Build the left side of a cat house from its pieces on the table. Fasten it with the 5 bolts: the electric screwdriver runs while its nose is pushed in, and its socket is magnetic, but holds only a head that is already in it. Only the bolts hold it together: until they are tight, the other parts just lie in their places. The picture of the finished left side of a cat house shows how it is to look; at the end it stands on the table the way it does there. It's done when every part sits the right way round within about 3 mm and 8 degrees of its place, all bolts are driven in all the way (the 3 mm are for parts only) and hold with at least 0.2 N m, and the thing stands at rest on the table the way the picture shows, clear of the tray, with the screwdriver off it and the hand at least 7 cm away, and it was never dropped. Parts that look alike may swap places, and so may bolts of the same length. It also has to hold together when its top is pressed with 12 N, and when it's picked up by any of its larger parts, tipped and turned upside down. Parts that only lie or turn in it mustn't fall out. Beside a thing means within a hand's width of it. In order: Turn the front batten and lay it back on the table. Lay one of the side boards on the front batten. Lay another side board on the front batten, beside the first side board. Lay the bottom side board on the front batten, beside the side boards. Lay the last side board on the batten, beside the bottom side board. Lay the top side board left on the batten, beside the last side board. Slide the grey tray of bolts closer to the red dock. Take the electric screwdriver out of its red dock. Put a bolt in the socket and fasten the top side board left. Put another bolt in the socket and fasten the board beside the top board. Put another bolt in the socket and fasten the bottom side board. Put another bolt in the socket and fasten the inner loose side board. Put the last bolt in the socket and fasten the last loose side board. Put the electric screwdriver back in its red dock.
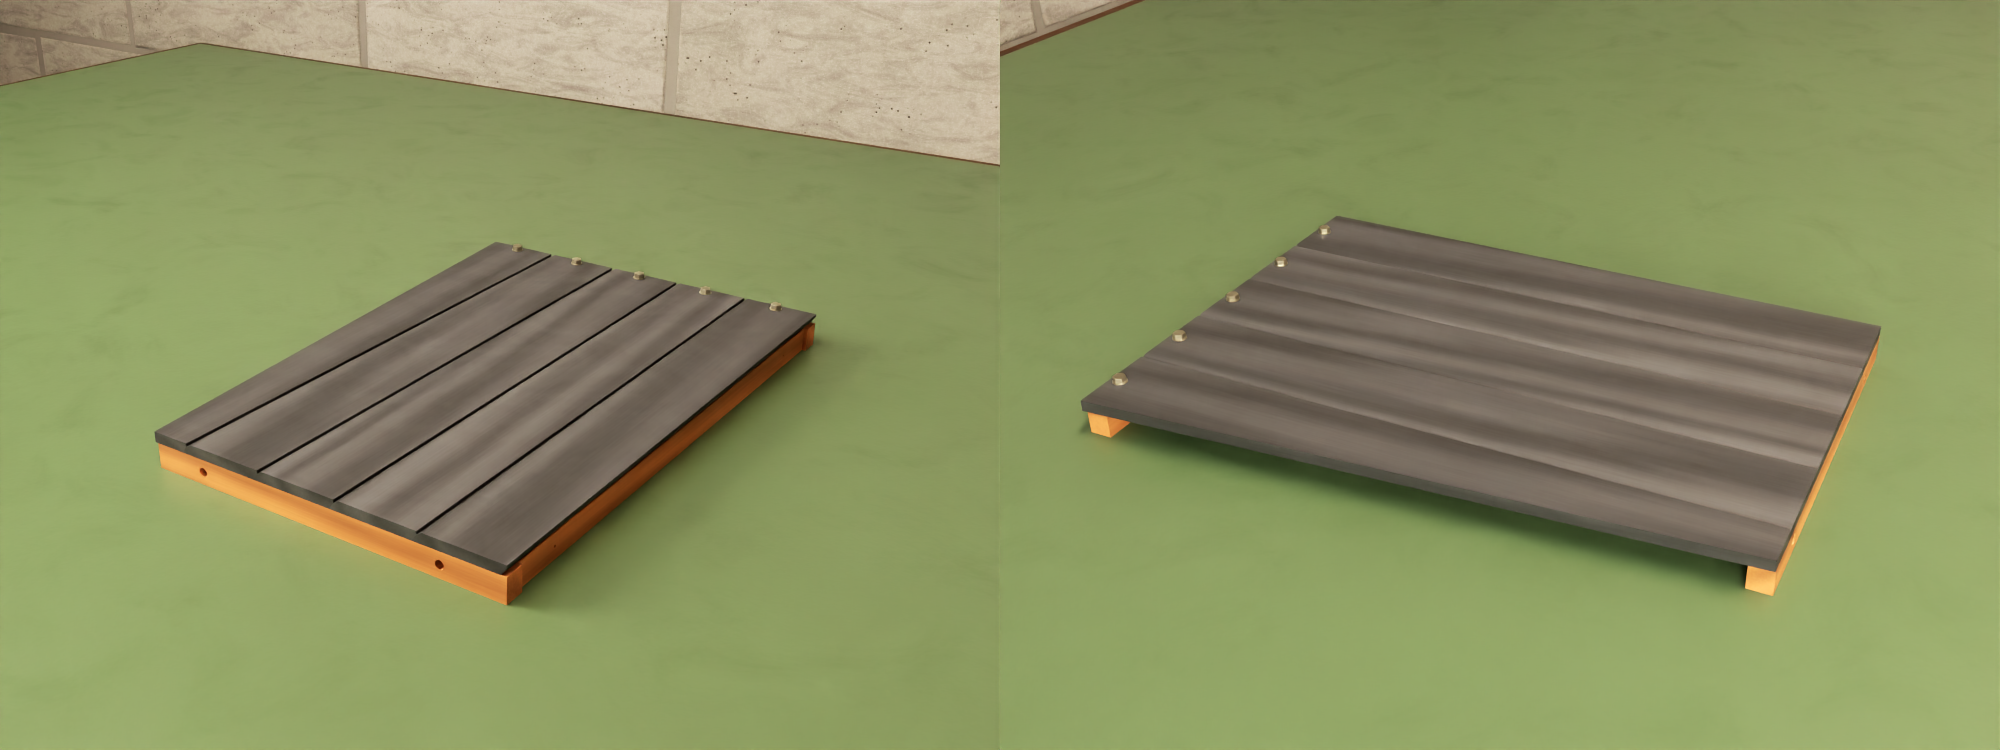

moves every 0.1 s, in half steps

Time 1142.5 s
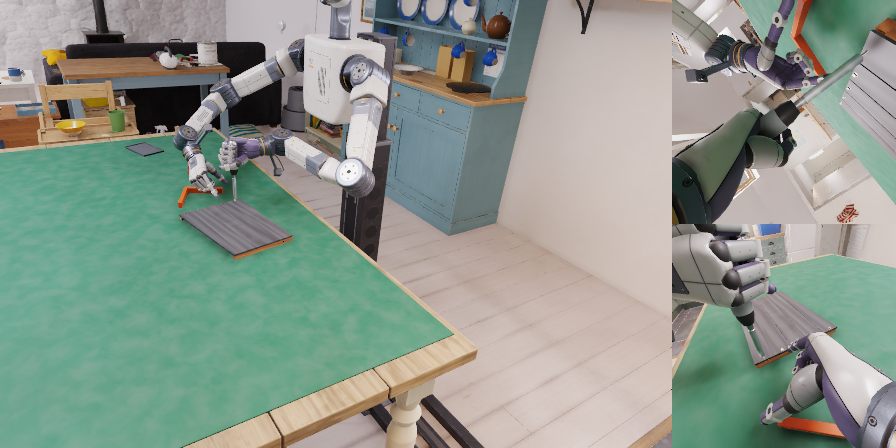C528 R409672632568573498496501400071t515488623i515606624m507543574r490541566l479539560e394615733 L416641607452510413587490451000t535435603i520461566m505461566r491465561l478467558e521636584

L500504500
L500504500i501493491
L502504501
L502506501
L500506500
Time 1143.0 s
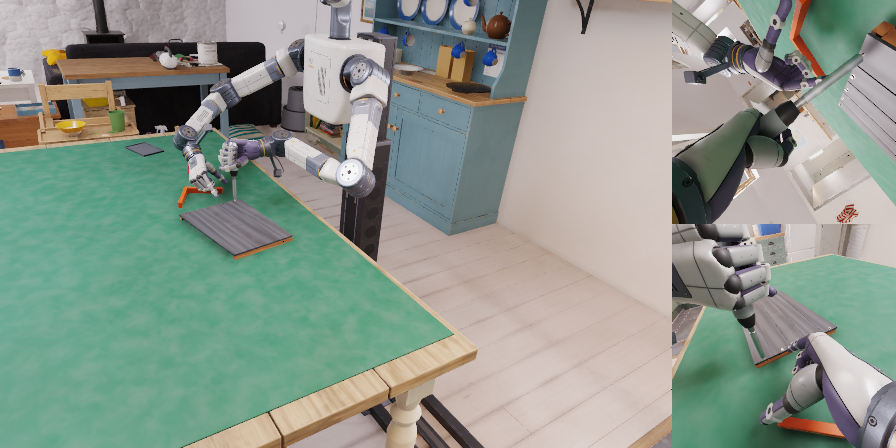C528 R409672632568573498496501400071t515488623i515606624m507543574r490541566l479539560e394615733 L416642607452510413587490451000t535435603i520461566m506461566r491465561l478467557e521636584

L500506500
L500508500
hold
L500508500
L502508501
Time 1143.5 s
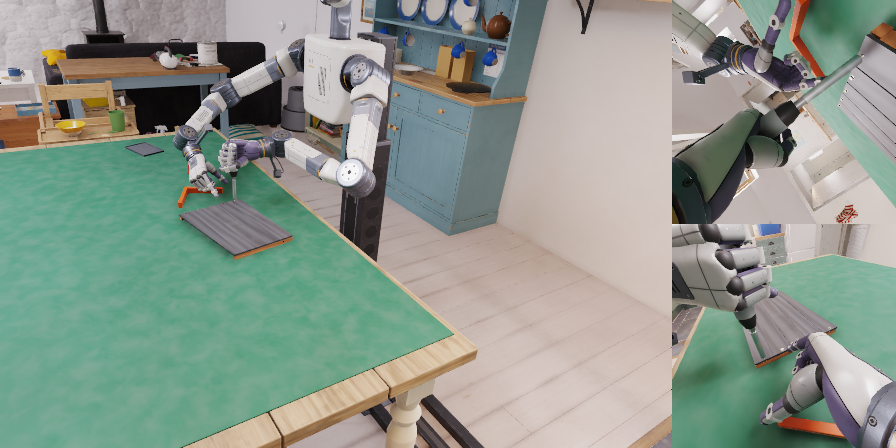C528 R409672632568573498496501400071t515488623i515606624m507543574r490541566l479539560e394615733 L416643607452511413587490451000t535435603i520461566m505461566r491465561l478467557e521636584

hold
L502508501l499492492
L500508500
hold
hold
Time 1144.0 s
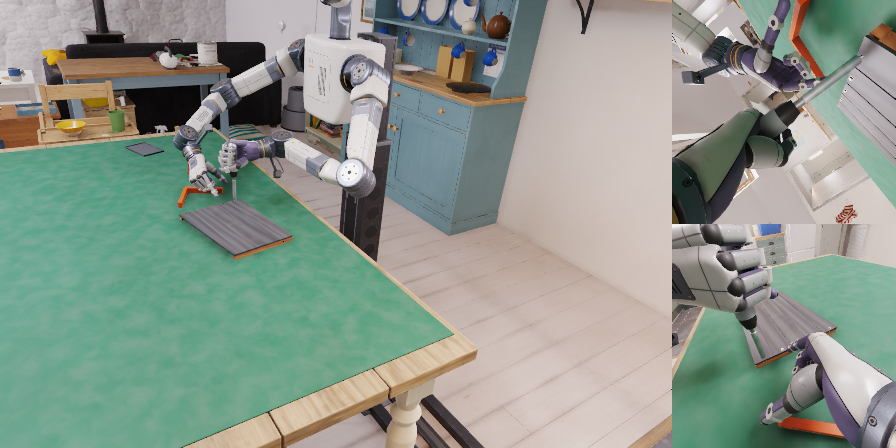C528 R409672632568573498496501400071t515488623i515606624m507543574r490541566l479539560e394615733 L416643607452511413587490451000t535435603i520461566m505461566r491465561l477467557e521636584

L502508501i501493490
hold
hold
L502510501
hold
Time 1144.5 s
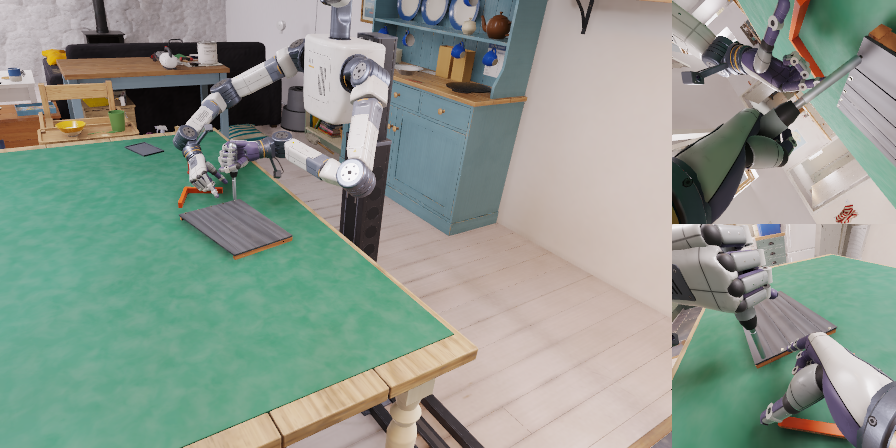C528 R409672632568573498496501400071t515488623i515606624m507543574r490541566l479539560e394615733 L416643607452511413587490451000t535435603i520461566m505461566r491465561l477467557e521636584

Lr498492495
hold
Ll500492491
hold
hold
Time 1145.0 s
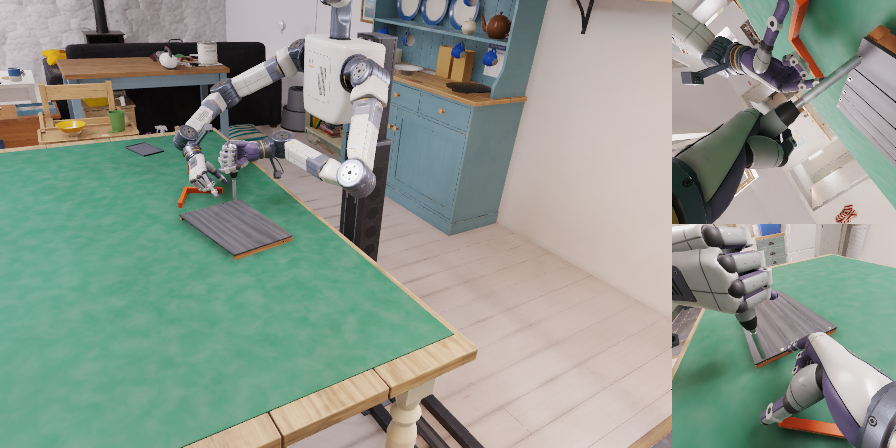C528 R409672632568573498496501400071t515488623i515606624m507543574r490541566l479539560e394615733 L416643607452511413587490451000t535435603i520461566m505462566r490466561l478467557e521636584

L500510500
hold
hold
L502508501r499492496
hold
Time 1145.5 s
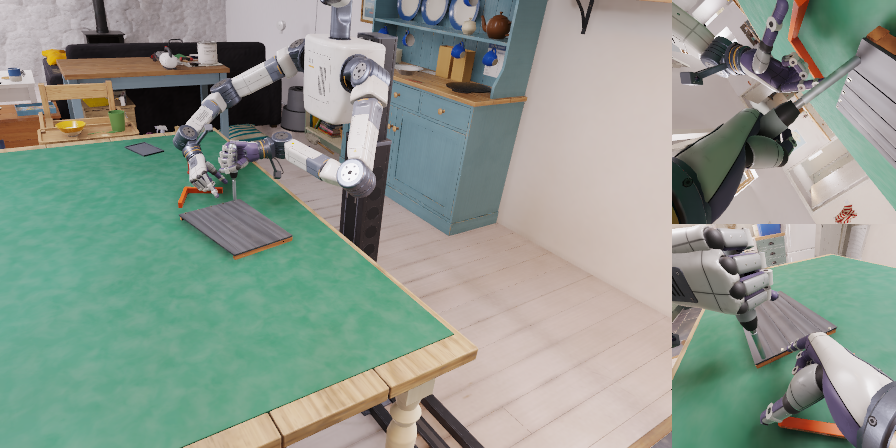C528 R409672632568573498496501400071t515488623i515606624m507543574r490541566l479539560e394615733 L416644607452511413587490451000t535435603i520461566m505462566r490466561l478467557e521636584

hold
L502510501
hold
hold
hold
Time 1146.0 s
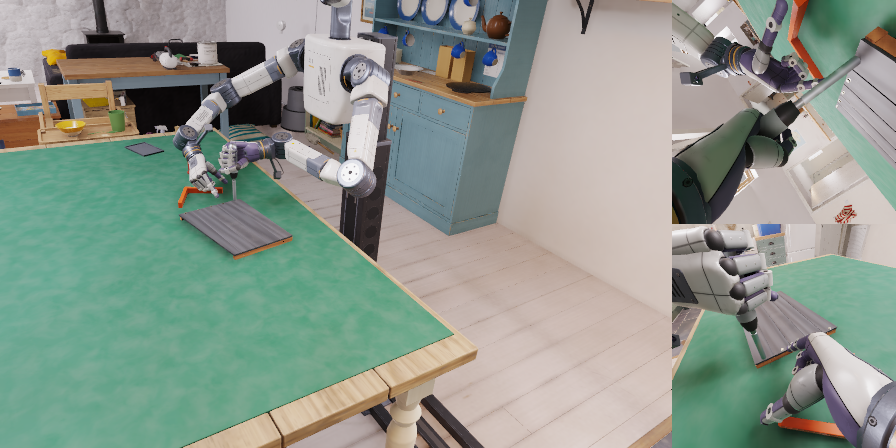C528 R409672632568573498496501400071t515488623i515606624m507543574r490541566l479539560e394615733 L416644607452511413587491451000t535435603i520461566m505462566r490465561l478467557e521637584

Lr500492495
L499510502
hold
Ll499492492
L502510501
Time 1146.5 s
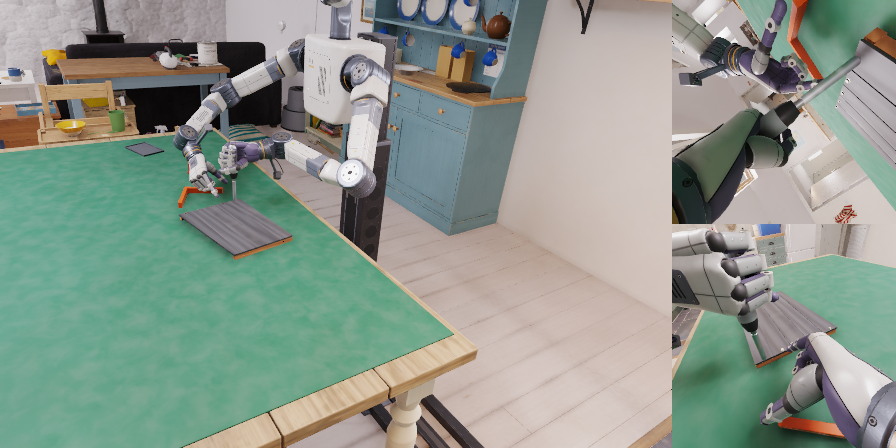C528 R409672632568573498496501400071t515488623i515606624m507543574r490541566l479539560e394615733 L416644607452511413587490451000t535435603i520461566m505462566r491465561l478467557e521637584

hold
Lr498492496l500492492
Li500492491
hold
hold
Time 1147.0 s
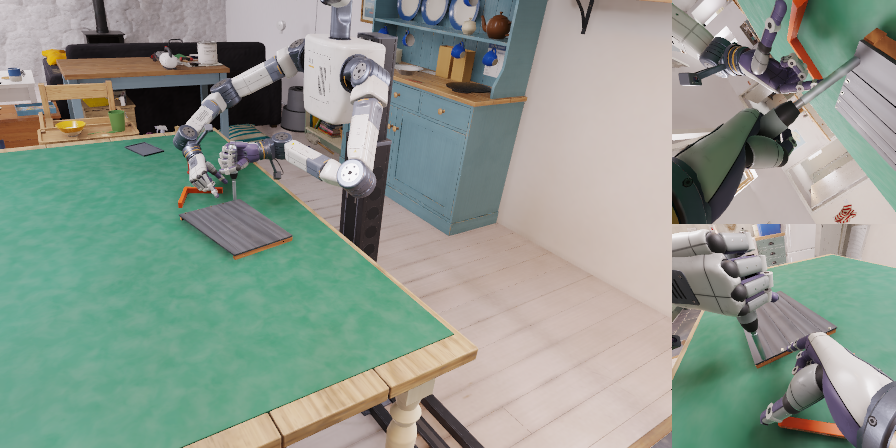C528 R409672632568573498496501400071t515488623i515606624m507543574r490541566l479539560e394615733 L416644607453511413587490452000t535435603i520461566m505462566r490465561l478467557e521637585

hold
hold
Lm499492493
hold
Lr499492495
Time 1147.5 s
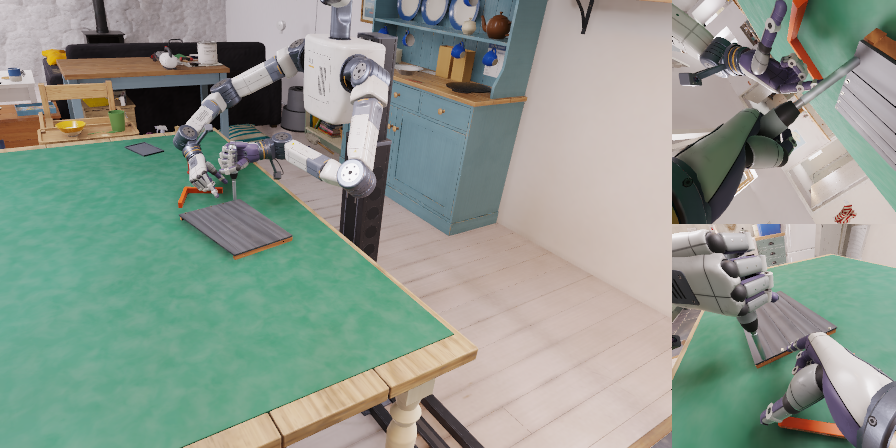C528 R409672632568573498496501400071t515488623i515606624m507543574r490541566l479539560e394615733 L416644607452511413587490451000t534435603i520461566m505461566r490465561l477466557e521637584

hold
Li501493490l501493492
hold
Lm500492492
hold
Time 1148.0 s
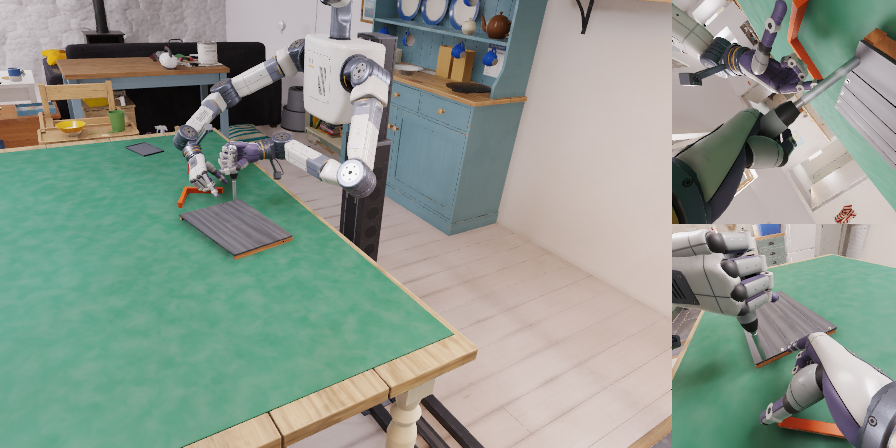C528 R409672632568573498496501400071t515488623i515606624m507543574r490541566l479539560e394615733 L416644607452511413587490451000t534435603i520461566m505461566r490465561l478466558e521637584

Ll500493492
hold
hold
Li501493490
Lm500492492
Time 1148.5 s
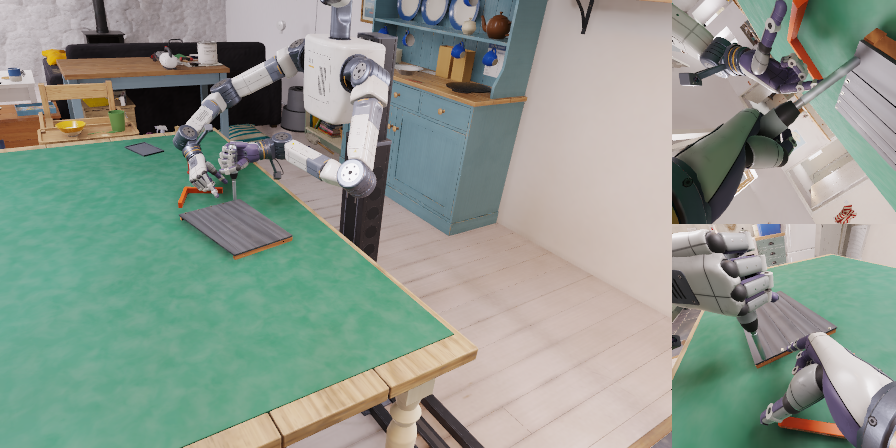C528 R409672632568573498496501400071t515488623i515606624m507543574r490541566l479539560e394615733 L416644607452511413587490451000t534435603i520461566m505461566r490465561l478466558e521637584

hold
hold
hold
hold
hold
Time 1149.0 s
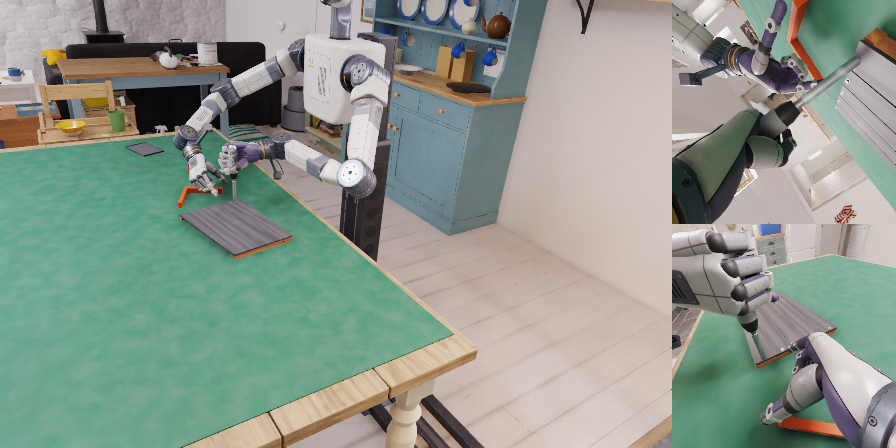C528 R409672632568573498496501400071t515488623i515606624m507543574r490541566l479539560e394615733 L416644607452511413587490451000t534435603i520461566m505461566r490465561l478466557e521637584

hold
hold
hold
Ll500494492
hold
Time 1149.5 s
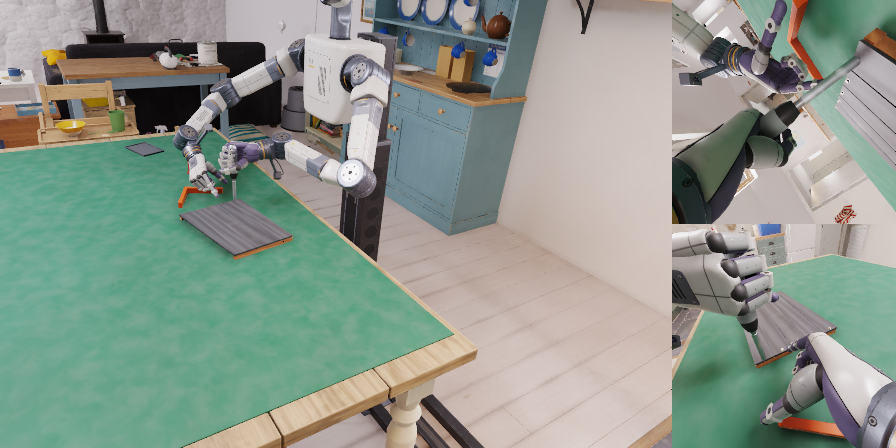C528 R409672632568573498496501400071t515488623i515606624m507543574r490541566l479539560e394615733 L416644607452511413587490451000t535435603i520461566m505461566r490465561l478467557e521637584

hold
R506502492500494500500 L501506503r500492495
R514504482500488500500 L501502503
R524504469499480497500 L500500500m500492492
R531506463499474497500 L500500500r499492495l500494492
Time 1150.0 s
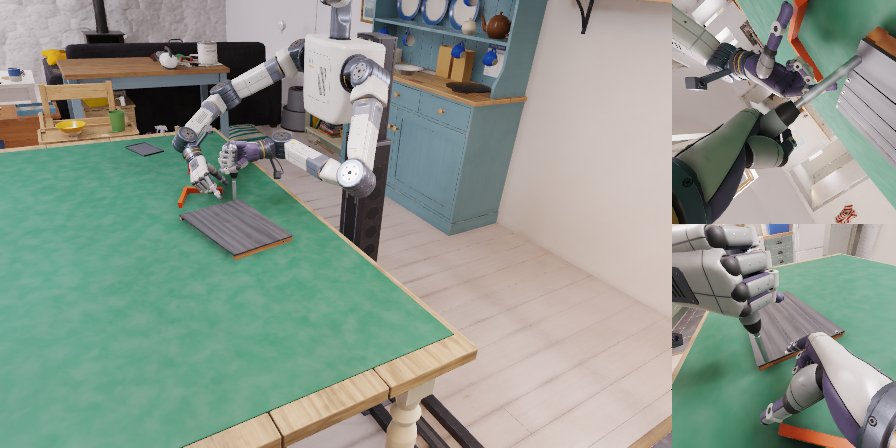C528 R411672629568573503504500400071t515488623i515606624m507543574r490541566l479539560e395616727 L416644607452511413587490451000t535435603i520461566m505461566r491465561l478467557e521637584

R529510467500474500500
R521516476500482500500 L502502501
R510522487500490500500
R502522494 Lr498492495
R500518500
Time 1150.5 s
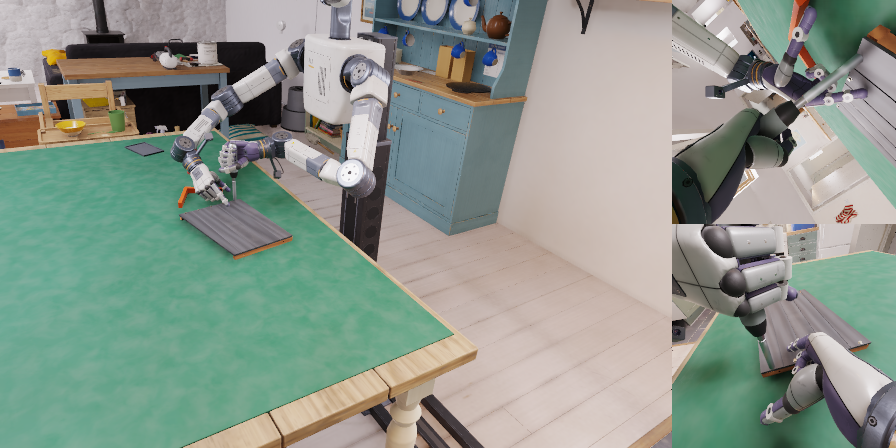C528 R416676624568573512518500402071t515488623i516606624m507543574r490541566l479539560e399618715 L416643607452511413587490451000t535435603i520461566m506461566r491466561l477467557e521637584

R500514500
R502514501
Ri497499500
hold
Ri496498500
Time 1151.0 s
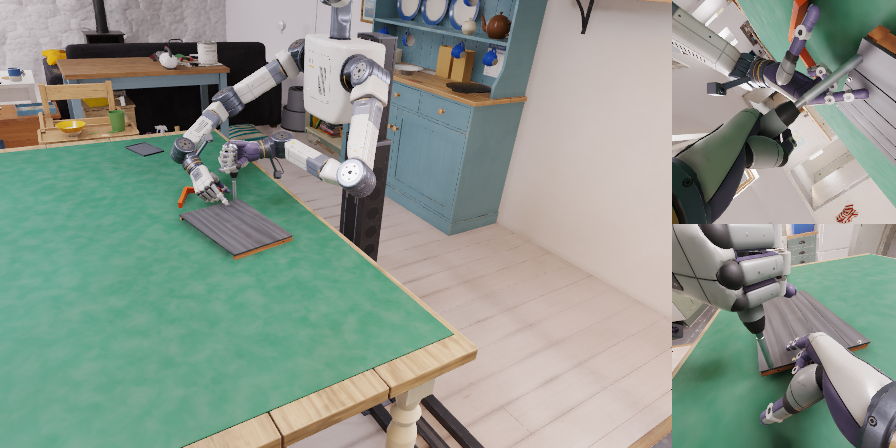C528 R416677624568573511517498402072t515488623i518607624m507543574r490541566l479539560e400619715 L416643607452511413587490451000t535435603i520461566m506461566r490466561l477467557e521637584

hold
Ri495498500 Ll501494492
Lr499492496
Ri494497500
Ri494497500
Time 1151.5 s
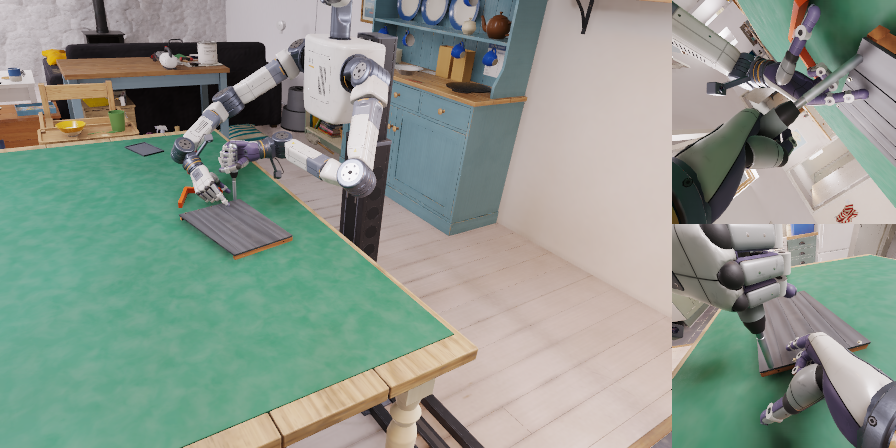C528 R416677624568573510517498402072t515488623i517607623m507543574r490541566l479539560e400619716 L416643607452511413587490451000t535435603i520461566m506461566r491465561l478467557e521637584

Ri494497500
Ri494497500 L500500500
Ri494497500 L500494500
Ri494496500 L498488499
Ri493495500 L498480499
